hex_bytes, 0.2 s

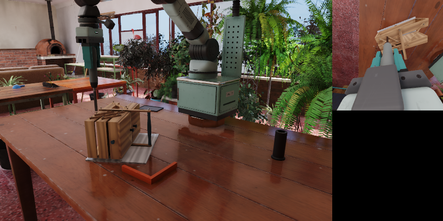R -259 65 847, -1 100 1, 28 0 96, 35. Camera 1165, 0 27 96, 100 1 0

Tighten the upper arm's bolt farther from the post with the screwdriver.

800800828800800800FFF
